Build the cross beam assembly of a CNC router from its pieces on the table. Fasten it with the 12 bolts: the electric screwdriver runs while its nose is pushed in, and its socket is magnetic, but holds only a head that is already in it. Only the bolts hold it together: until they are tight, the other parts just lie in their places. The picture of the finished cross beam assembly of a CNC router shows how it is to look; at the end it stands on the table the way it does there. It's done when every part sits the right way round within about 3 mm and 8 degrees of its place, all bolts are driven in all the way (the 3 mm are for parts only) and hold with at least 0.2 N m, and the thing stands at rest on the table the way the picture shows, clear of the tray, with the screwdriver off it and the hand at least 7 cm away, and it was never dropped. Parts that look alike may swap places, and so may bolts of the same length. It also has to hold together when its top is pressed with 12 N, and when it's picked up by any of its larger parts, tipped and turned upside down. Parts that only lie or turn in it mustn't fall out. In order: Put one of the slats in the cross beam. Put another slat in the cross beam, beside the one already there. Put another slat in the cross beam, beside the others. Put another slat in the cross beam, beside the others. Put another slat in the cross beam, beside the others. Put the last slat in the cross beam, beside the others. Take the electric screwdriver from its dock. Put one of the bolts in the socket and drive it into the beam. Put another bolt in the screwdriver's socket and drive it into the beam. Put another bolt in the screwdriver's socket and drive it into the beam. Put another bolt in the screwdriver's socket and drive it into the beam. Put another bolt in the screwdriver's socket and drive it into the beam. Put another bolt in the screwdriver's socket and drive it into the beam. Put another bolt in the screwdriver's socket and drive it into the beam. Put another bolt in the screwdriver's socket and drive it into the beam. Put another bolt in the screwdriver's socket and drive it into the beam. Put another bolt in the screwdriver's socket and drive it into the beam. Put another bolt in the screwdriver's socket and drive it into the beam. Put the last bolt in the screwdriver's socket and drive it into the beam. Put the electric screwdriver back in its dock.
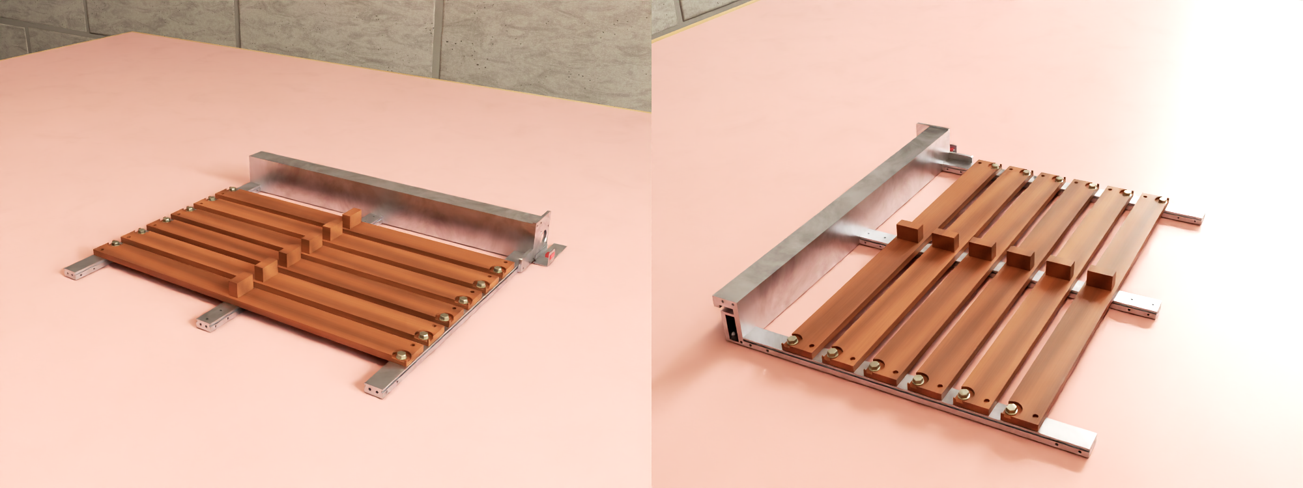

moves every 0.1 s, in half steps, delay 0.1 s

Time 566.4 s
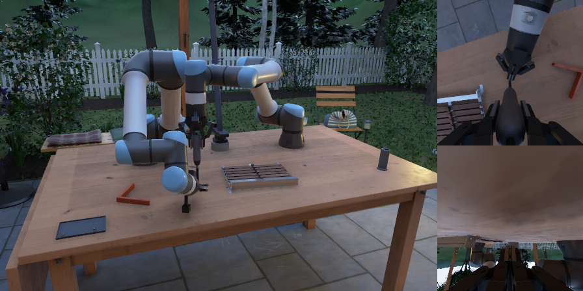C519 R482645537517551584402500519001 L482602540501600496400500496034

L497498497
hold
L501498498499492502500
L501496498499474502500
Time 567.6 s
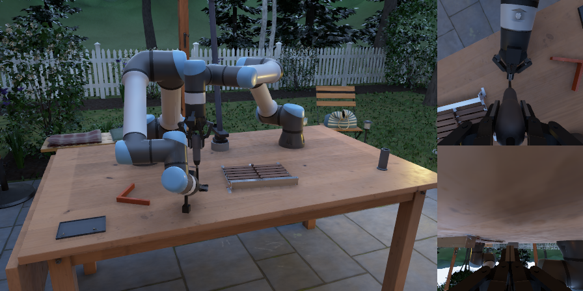C519 R482645537517551584402500519000 L481602540501600497400501506034

hold
hold
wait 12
R500500500500500500511
hold
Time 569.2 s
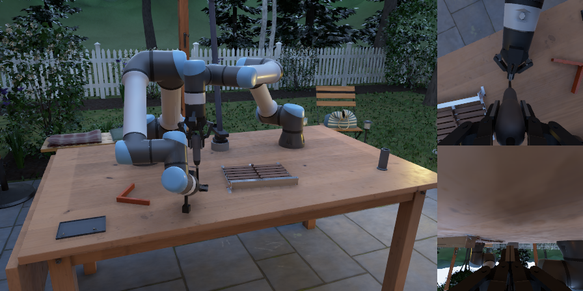C519 R482645537517551584402500519000 L482602540501600497400501504034

hold
hold
hold
hold
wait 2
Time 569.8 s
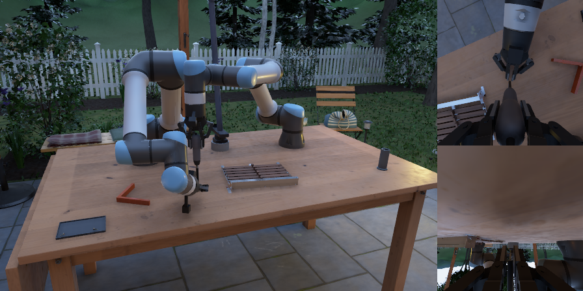C519 R482645537517551584402500519011 L482602540501600497400501504034

hold
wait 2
L500494500
L501488502
R500500494 L509480507
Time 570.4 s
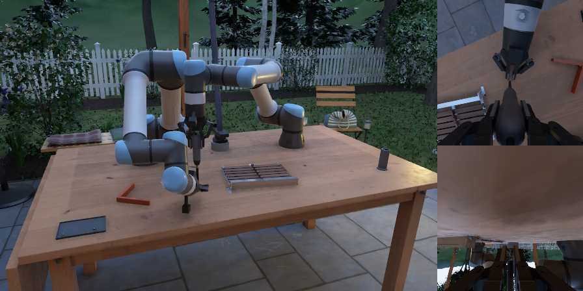C519 R482645537517551584402500519011 L482602540501600497400501504034

R498500487 L518476511
R490500476496494501500 L534476520
R482498468491488502500 L551480531
R469496456483476501500 L569488543500498500500
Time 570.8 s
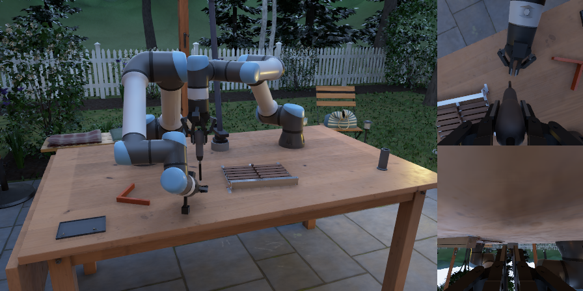C519 R481645534515553584402500518011 L486597543501600497400501504034

R453498445476464504500 L583498553
R442496442466452501500 L585502558
R431498443461444499500 L590504557
R424496445457440496500 L590502557500498500500
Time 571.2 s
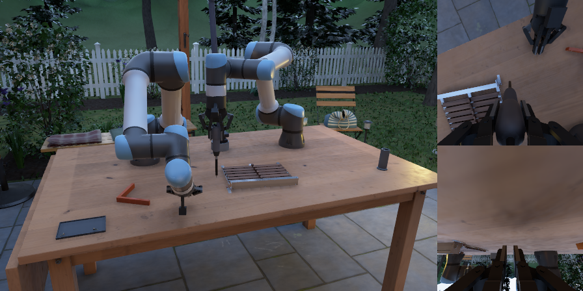C519 R471644523495566575400501493011 L502597554501600497400501504034

R422494444457440492500 L592502558
R422490444456438485500 L589500559
R422492446457438482503 L587500558
R422494446459440478500 L586502556501498498500
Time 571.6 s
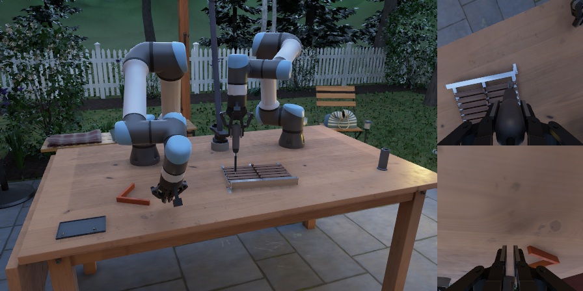C519 R454643511475586544413499451011 L522598566500600496400500503034

R422494446462440474495 L586504556
R418496445465438471500 L588504556
R414496444468440468500 L588504554
R412496446473440463500 L588504554501498498500
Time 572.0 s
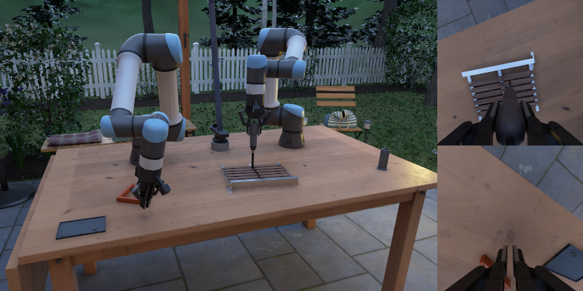C519 R438642499482598508442496419009 L541599579500600496400500502034

R412496450478440460500 L588502554
R412500450482444460500 L588500554
R414502450486448461500 L585500553
R425506458491454466500 L581504552501498498500
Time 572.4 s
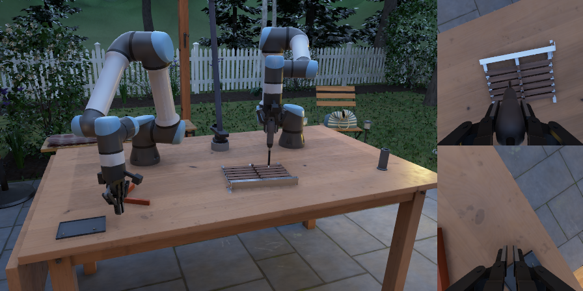C519 R419642488511599490480493402009 L560600591500600496400500501034

R443508467496464472500 L574510546
R462510479497476480500 L558516535
R479510488499488489500 L539520524
R491508495499496496500 L523520513
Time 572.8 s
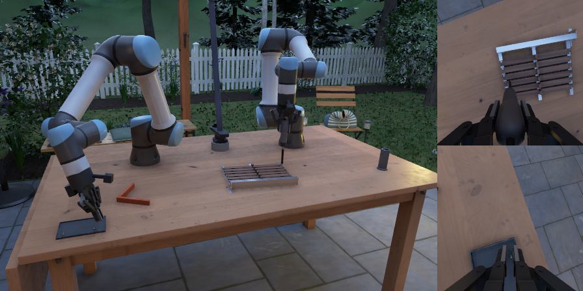C519 R406643480534594492505490401009 L576603601500600496400500500034

L511516505
R500500500500500500500 L502508501
hold
hold
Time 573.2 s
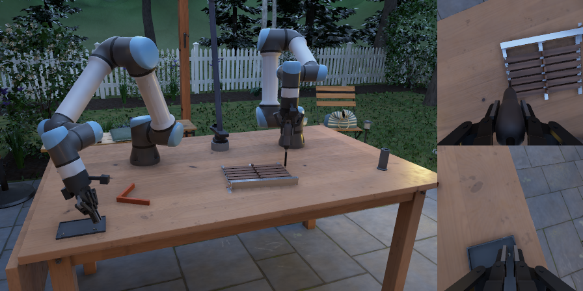C519 R405644480536593493507490401009 L579607603500600496400500500034

R500500500
hold
hold
hold
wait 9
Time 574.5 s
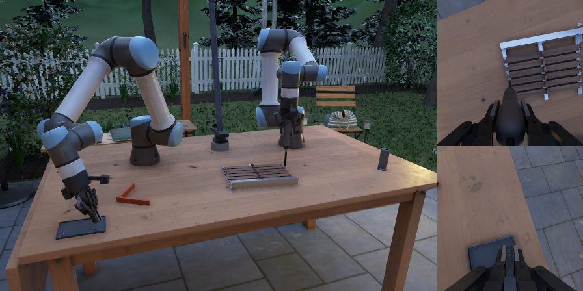C519 R405644480536593493507490401008 L579607603501600496400501500034

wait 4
L500500500
L502504501
L502506501
L502506501
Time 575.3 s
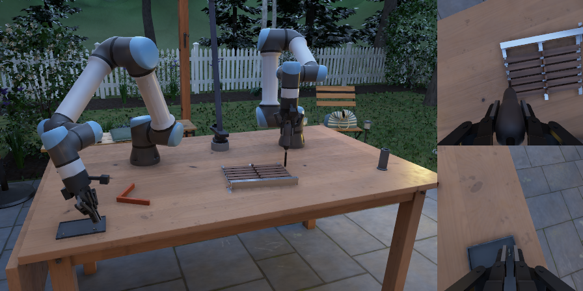C519 R405644480536593493507490401008 L579607603501600496400501500034

L502504501
L502504501
L500504500
hold
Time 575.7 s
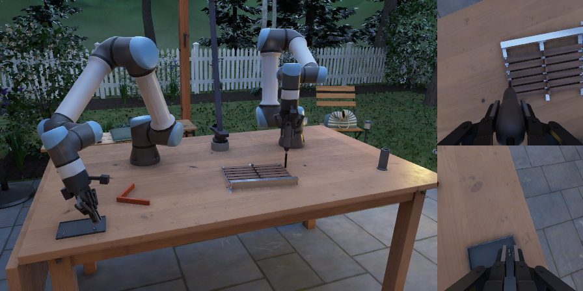C519 R405644480536593493507490401008 L579609603501600496400501500034

L500502500
L500502500
L500502500
L499502502
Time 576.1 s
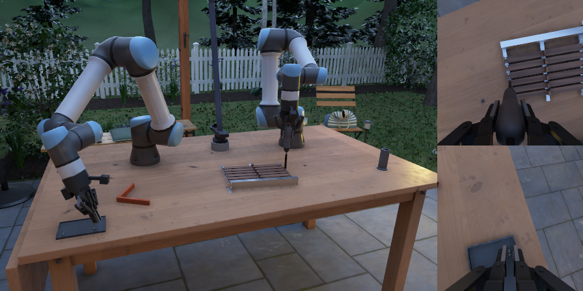C519 R405644480536593493507490401008 L579610603501600496400501500034

L500502500
L502502501
L502502501
hold
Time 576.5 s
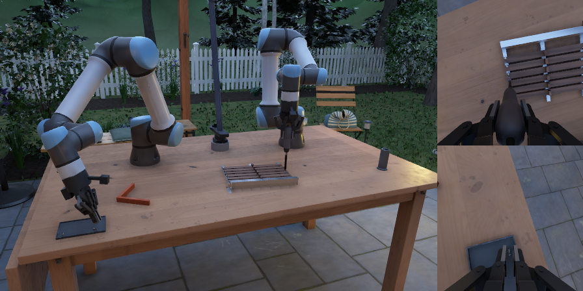C519 R405644480536593493507490401008 L579611603501600496400501500034

L501500498
L500502500
hold
L500498500
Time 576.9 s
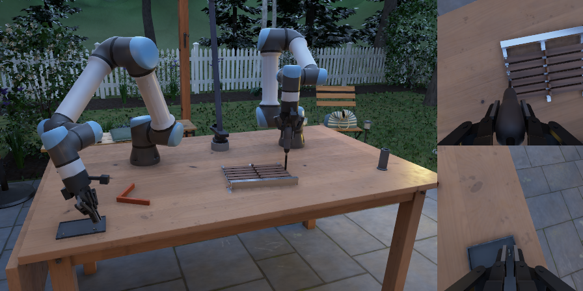C519 R405644480536593493507490401008 L579611603501600496400501500034

hold
hold
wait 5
L499498502
L499500504
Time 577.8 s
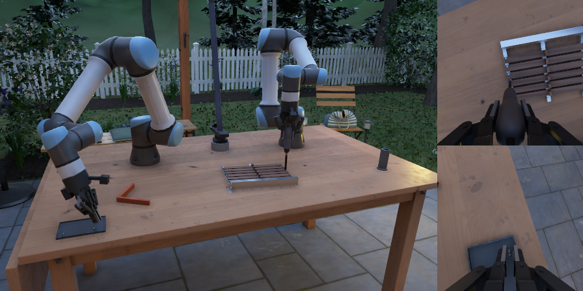C519 R405644480536593493507490401008 L579611603501600496400501500034

hold
L498500501
L496502499
L497502497
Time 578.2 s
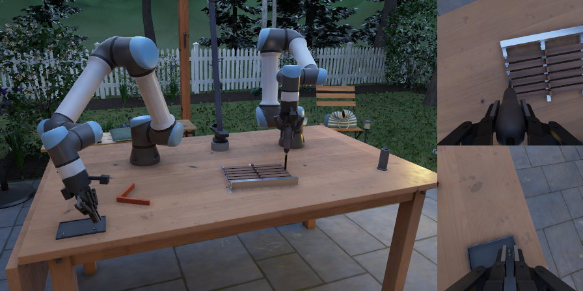C519 R405644480536593493507490401008 L579611603501600496400501500034

L499502496
L503500497
L504500499
L504500501
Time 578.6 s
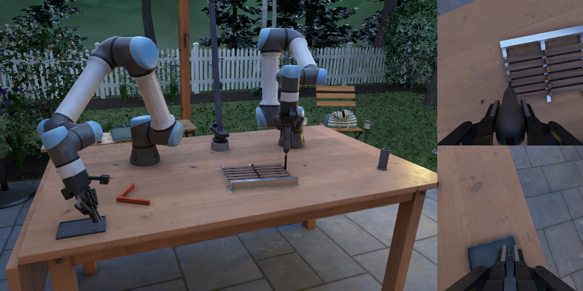C519 R405644480536593493507490401008 L579611603501600497400501500034

L501500502
L499500504
hold
L498500499
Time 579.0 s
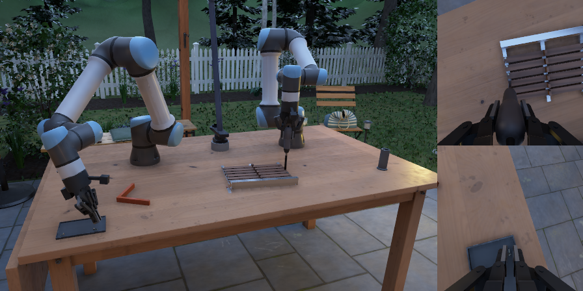C519 R405644480536593493507490401008 L579611603500600496400500500034

hold
hold
hold
hold
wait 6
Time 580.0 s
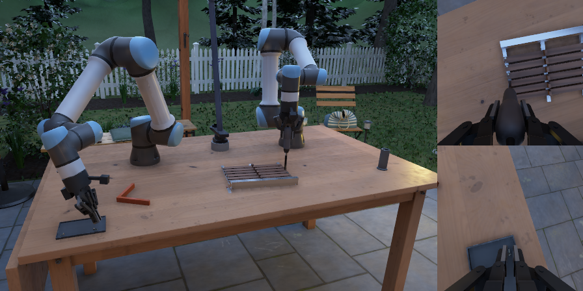C519 R405644480536593493507490401008 L579611603501600496400501500034

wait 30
R500502500 L500502500
R500508500 L500504500
R500514500 L500506500
R498520499 L500508500
R500522500 L500508500
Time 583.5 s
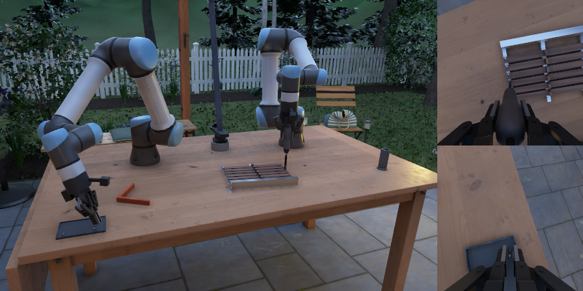C519 R405646479536593493507490401009 L579611603501600496400501500034

R499520502 L500508500
R500514500
R498510499
L500508500
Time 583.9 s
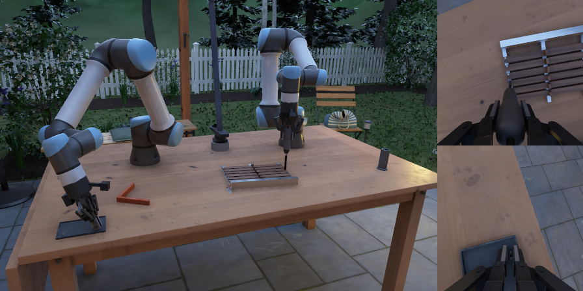C519 R405650480536593493507490401009 L579612603501600497400501500034

R500502500
R500502500
L499506502
R500502500500500500491 L499508502
